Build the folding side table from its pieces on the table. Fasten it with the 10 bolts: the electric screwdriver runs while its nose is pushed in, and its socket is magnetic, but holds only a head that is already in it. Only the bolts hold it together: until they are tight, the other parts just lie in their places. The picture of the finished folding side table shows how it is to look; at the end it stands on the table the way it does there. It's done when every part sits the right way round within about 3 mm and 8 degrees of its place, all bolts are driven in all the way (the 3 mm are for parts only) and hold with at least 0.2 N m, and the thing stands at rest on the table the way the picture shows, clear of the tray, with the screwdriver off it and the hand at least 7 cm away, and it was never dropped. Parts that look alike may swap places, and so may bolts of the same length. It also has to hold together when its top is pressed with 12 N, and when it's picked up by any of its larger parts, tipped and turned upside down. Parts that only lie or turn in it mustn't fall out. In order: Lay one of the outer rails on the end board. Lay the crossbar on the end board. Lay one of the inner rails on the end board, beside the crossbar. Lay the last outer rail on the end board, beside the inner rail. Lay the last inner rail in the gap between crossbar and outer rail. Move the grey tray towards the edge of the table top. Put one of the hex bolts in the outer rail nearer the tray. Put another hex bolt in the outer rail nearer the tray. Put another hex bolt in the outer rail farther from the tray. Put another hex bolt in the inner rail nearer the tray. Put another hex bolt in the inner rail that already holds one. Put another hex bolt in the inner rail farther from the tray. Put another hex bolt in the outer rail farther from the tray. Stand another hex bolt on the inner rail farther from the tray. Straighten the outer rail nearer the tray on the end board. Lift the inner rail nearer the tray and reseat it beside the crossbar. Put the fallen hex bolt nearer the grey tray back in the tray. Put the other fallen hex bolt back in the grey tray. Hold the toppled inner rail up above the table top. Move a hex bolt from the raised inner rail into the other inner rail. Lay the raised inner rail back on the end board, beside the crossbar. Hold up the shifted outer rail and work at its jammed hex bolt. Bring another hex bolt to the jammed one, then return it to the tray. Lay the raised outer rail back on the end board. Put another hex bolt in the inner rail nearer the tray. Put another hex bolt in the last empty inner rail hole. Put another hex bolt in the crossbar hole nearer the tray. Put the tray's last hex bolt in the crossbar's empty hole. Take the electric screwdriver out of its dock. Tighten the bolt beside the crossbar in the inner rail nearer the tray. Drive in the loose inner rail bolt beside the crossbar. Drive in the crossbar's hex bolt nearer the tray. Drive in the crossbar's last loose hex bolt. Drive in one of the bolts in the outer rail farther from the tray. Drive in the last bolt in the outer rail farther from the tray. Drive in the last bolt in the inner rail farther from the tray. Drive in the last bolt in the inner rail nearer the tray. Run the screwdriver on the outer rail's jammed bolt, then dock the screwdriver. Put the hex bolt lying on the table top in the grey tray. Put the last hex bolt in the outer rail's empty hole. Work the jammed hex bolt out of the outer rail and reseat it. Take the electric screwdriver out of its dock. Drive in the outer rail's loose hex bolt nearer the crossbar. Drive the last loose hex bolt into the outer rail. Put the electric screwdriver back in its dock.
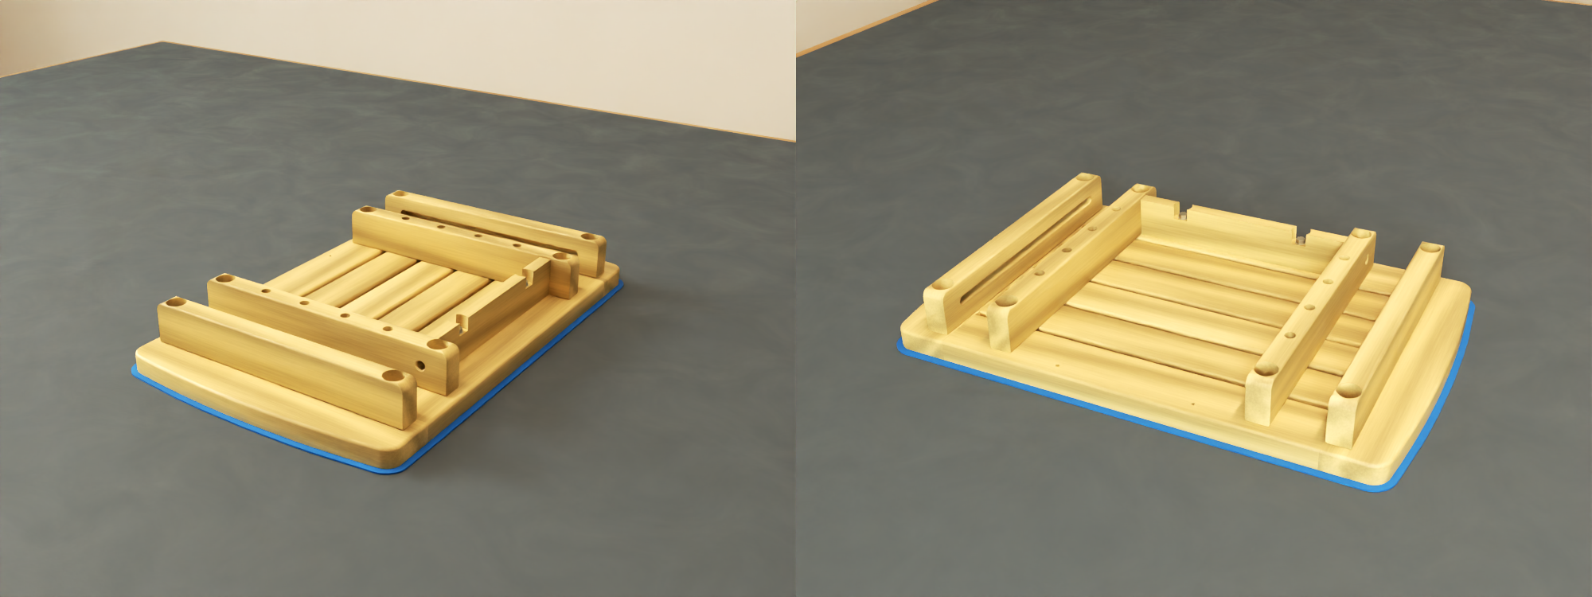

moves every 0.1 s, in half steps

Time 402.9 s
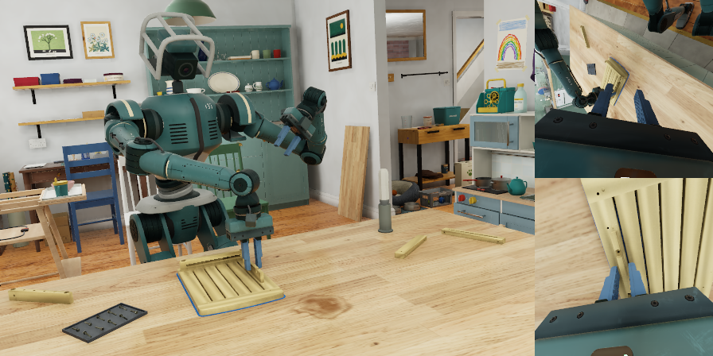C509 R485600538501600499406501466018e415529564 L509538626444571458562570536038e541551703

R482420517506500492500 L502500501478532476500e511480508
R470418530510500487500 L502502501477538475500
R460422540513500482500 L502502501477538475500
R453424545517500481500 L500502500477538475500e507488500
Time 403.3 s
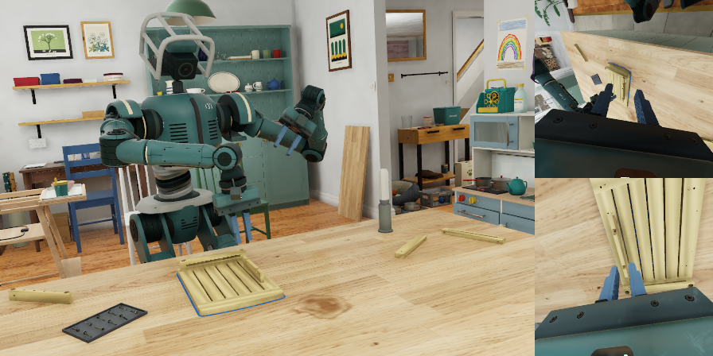C509 R480585542509600504406510467018e399522557 L510538626446574460578562509038e542548703

R452426547517498481500 L502500501477540475500e510478507
R451428548517498481500 L503500502477540475500
R450432550517500481500 L502500501475540476500
R447436550516500482500 L500502500475540476500e507490500
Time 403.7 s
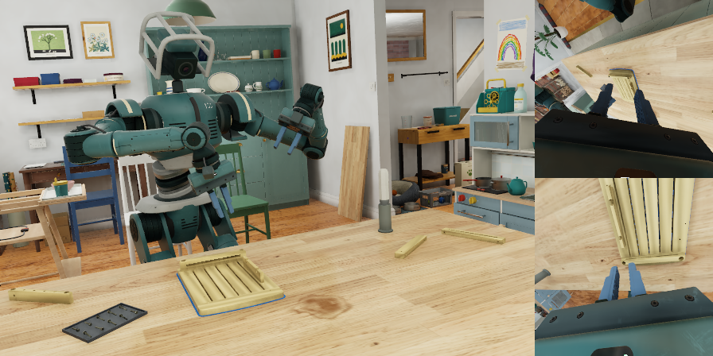C509 R468567554525595517410529469018e379518555 L510538626449577462586542471038e543545703

R447434550517500481500e414486507 L502502501477540475500e511480506
R447432553517498481500 L500500503478542476500
R447432553517498481500 L499500502480540477500
R447436550517500481500 L500502500481538478500e506486499
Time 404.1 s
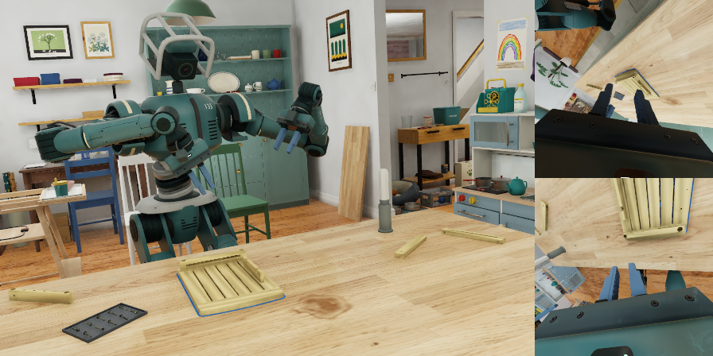C509 R456553565538588527415545472018e361516557 L510539626452580464578520441038e545543703

R447438550517500481500 L502502501483532482500e510478507
R448444548515498481500 L502500501488522489500
R457454543512498484500 L500500500495512494500
R470466530510500490500 L500500500498506496500
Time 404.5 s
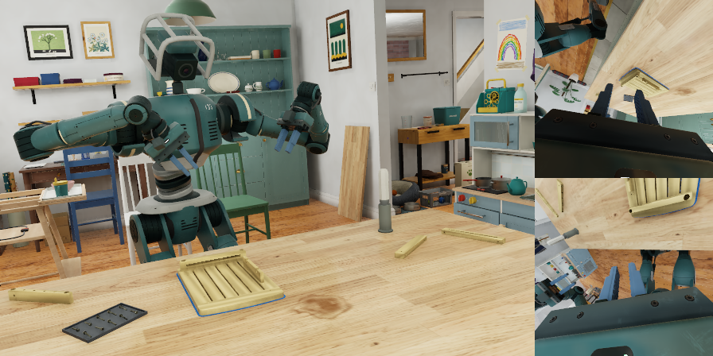C509 R445541575549579536422559477018e345515564 L510539626454582465567507426038e546541703

R482480517506500495500
R494492508
R499498502
hold
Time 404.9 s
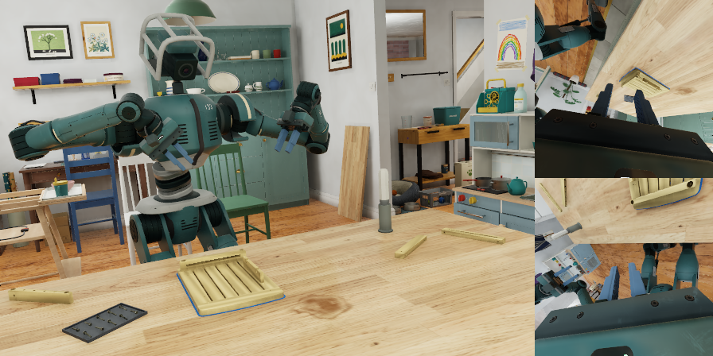C509 R443538577551577538424561479018e342514565 L510539626454582466567506426038e546540703

hold
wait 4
B500500499
B500498492
B500494479
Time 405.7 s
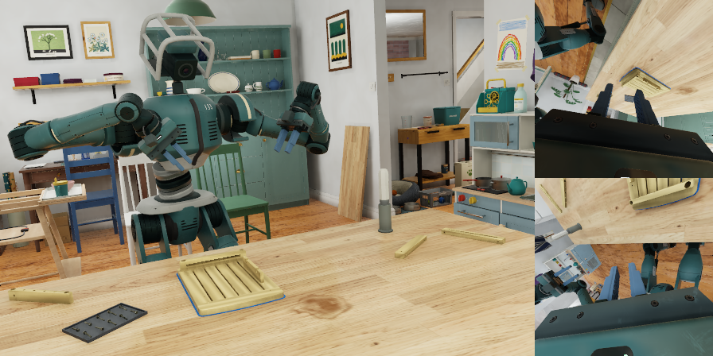C509 R441538576552577537423561480018e341514566 L509539625453582466565506425038e546540702

R498500499501500498500 B500490464
L497498498 B499487451
B499485441
B499482433
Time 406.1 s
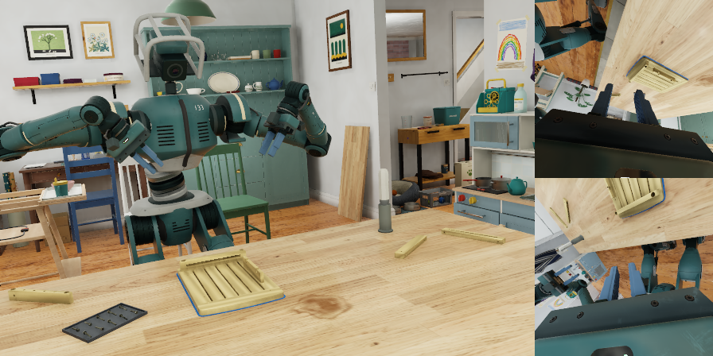C509 R420538571557577529422562493018e322514575 L495539609449582474553506415038e544540682

B499481428
B498481427
B498482430
L502500501 B499483436
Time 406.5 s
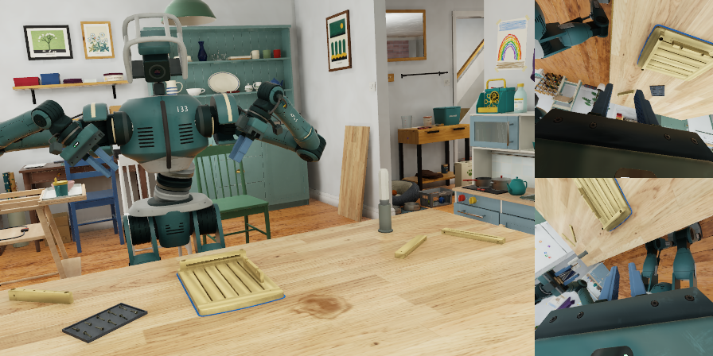C509 R390538569562577516422562510018e296514594 L471539590444582486534506406038e535540651

B500485444
B500489456
B499492469
B499496484
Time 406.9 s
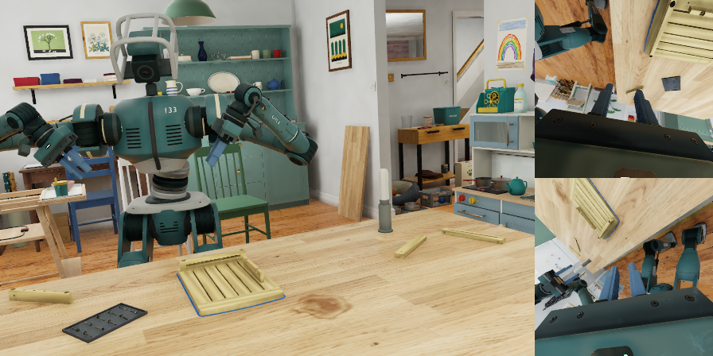C509 R374538571564576508424562519018e281514610 L457539582443582492522506403038e526540632

B501498492
B502497486
B504494471
B505490456
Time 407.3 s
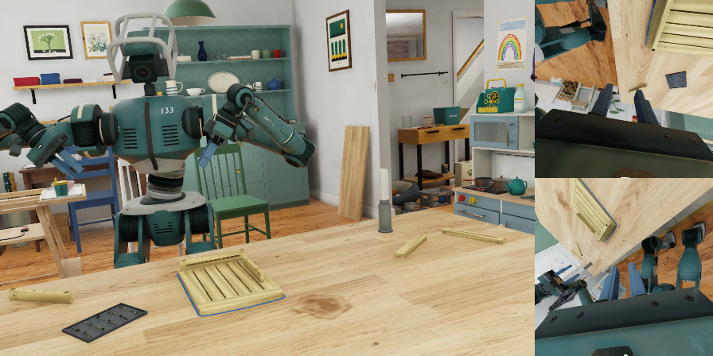C509 R367538572564577505425561523018e277514615 L450539578443582496516506402038e523540625

B506487444
B507484435
B508483430
B508483427
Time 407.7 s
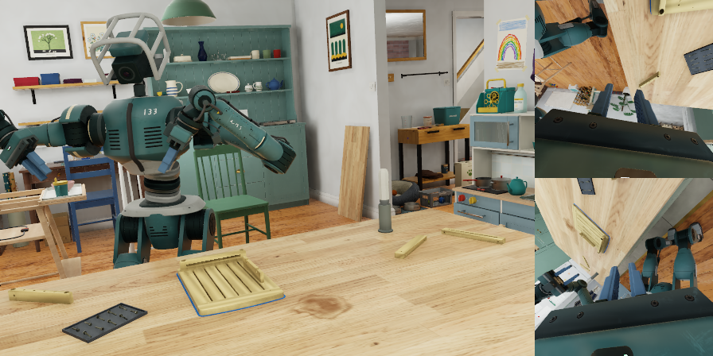C509 R341538577564577492431562538018e263514636 L424539566443582507497506400038e506540600

B508483427
B508484432
B507486438
B506488448
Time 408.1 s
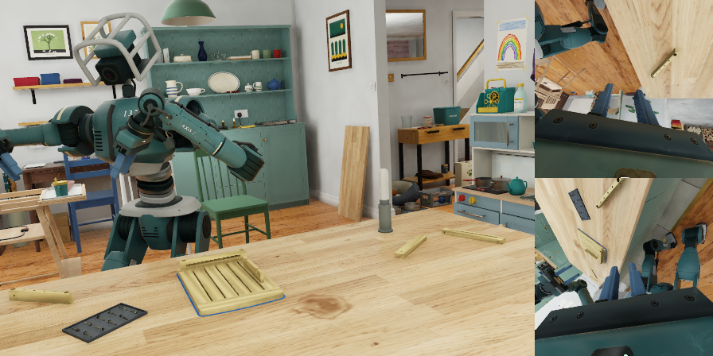C509 R318538587561576479440562551018e252514661 L397539560446582518477507403038e483540576

B504491460
B503494474
B501498488
hold
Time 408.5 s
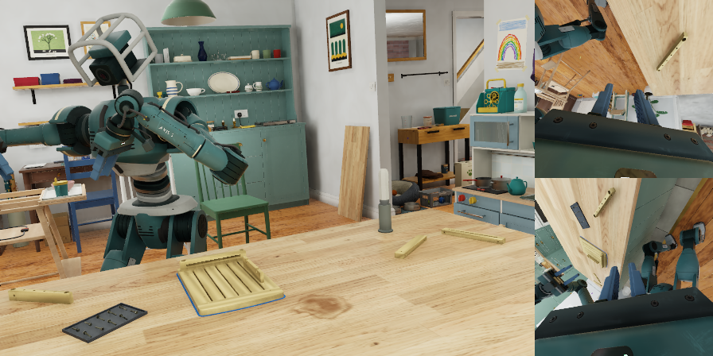C509 R311538592560576475443562555018e249514672 L388539559447582522470506405038e472540568

hold
hold
hold
hold
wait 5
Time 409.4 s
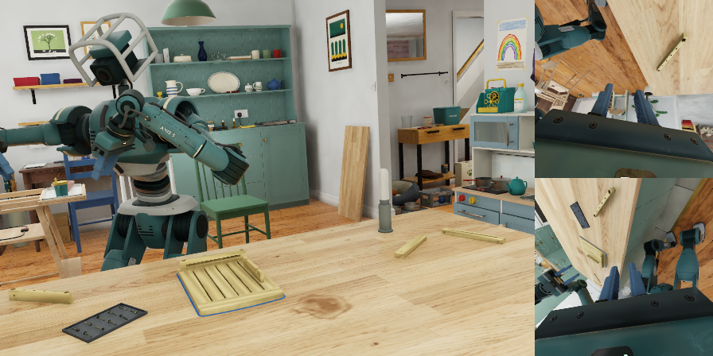C509 R311538591559577476443562555018e250514672 L388539559447582522471506405038e473540568

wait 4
L498504496498500499500
L490514487498500493500
L480530477496500489500
L467550465493500482500e465492476
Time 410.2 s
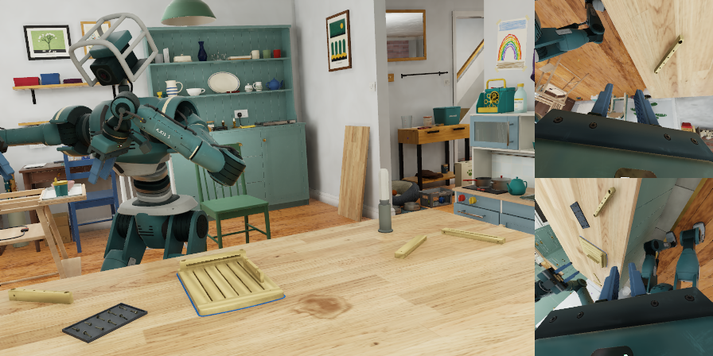C509 R311538591559577476443562555018e250514672 L386542557451584520471506405038e470541567

L457566455490500477500
L453572449488500473500
L453576449488500473500
L453578452488500473500
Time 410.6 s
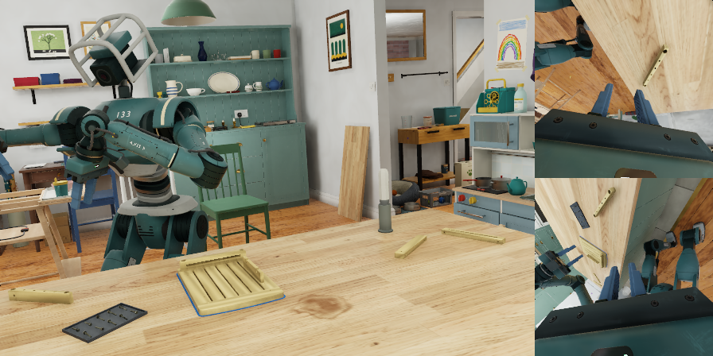C509 R311538591559577476443562555018e250515672 L378555548465593515471505404038e457541561

L455580453486500472500
L457580455486500472500
L457578455487500475500
L458582456488500476500
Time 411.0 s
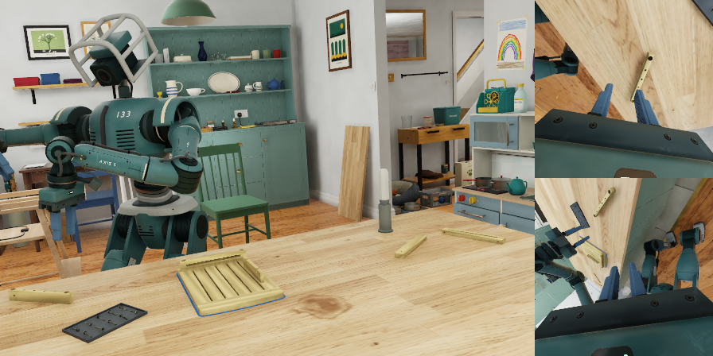C509 R311538591559577476443562555018e250515672 L367574537487599506472502404038e442542558

L463586459490500480500
L469584469491500486500
L477576477494500491500
L485556486
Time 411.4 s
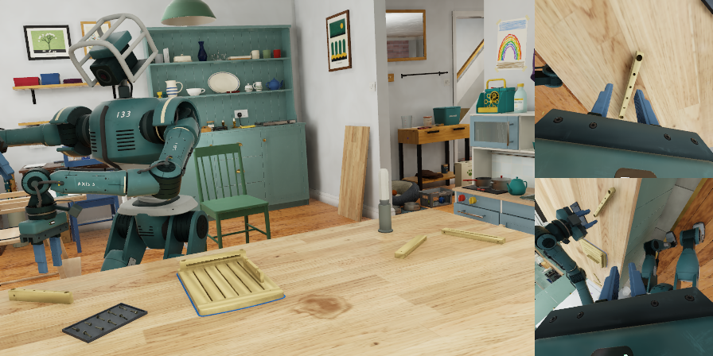C509 R311538591559577476443562555018e250515672 L361590530499600501472500404038e429545558

L493534492
L498516499
hold
hold
